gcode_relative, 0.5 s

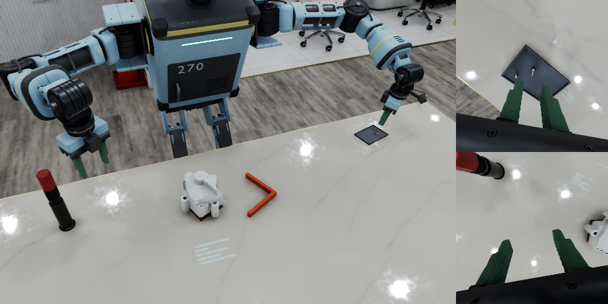R 477 -410 269, 0 0 -100, -54 84 0, 58. L 367 636 79, -11 -9 -99, 64 -77 -1, 24. Camera 1219 -309 910, -70 25 -67, 34 94 0

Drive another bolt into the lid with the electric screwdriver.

T2 G91 G1 X-4.5 Y-3.3 Z-8.3 A2.1 B-2.5 C0.7 S12.5
